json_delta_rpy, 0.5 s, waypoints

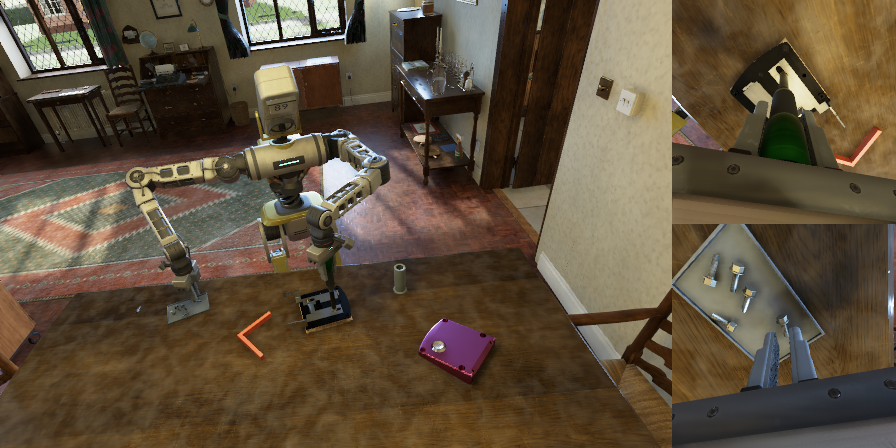R 252 -454 41, 0 0 -100, -94 34 0, 13. L 509 10 196, 1 0 -100, 58 -82 1, 34. Base. Camera 1386 -146 987, -80 18 -57, 29 95 -11

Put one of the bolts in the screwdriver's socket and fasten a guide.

{"right": {"position": {"x": 0.4, "y": 0.1, "z": -0.2}}, "left": {"position": {"x": 0.1, "y": 1.0, "z": -7.4}, "rotation": {"roll": 0.3, "pitch": -0.1, "yaw": 0.0}, "grip": 0.00}, "base": {"forward": 0.1, "left": 0.0, "turn_left": 0.0}}
